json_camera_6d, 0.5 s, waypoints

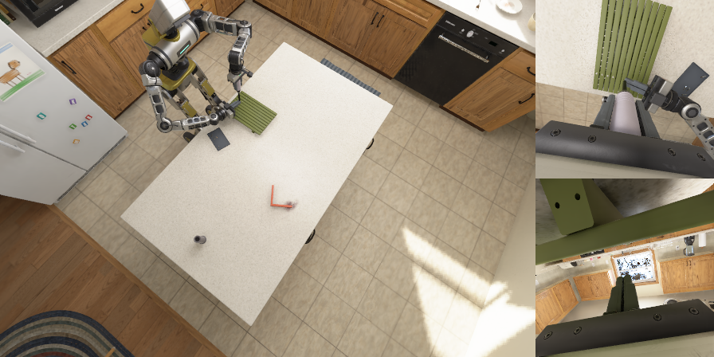R -194 -505 1481, 71 -62 33, -70 -69 19, 1. L -178 -556 1339, -5 30 95, -59 76 -27, 34. Base. Camera 1364, 4 -30 -95
{"right": {"position": [-0.194, -0.505, 1.481], "rotation": [-0.109, 0.364, 0.925, -0.697, -0.691, 0.190], "gripper": 0.001}, "left": {"position": [-0.178, -0.556, 1.339], "rotation": [0.806, 0.575, -0.139, -0.590, 0.763, -0.265], "gripper": 0.034}, "base": [0.000, 0.000, 0.000]}

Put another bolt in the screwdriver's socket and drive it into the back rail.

{"right": {"position": [-0.194, -0.506, 1.480], "rotation": [-0.103, 0.361, 0.927, -0.698, -0.690, 0.192], "gripper": 0.000}, "left": {"position": [-0.180, -0.555, 1.342], "rotation": [0.805, 0.576, -0.144, -0.592, 0.761, -0.265], "gripper": 0.024}, "base": [0.000, 0.000, 0.000]}
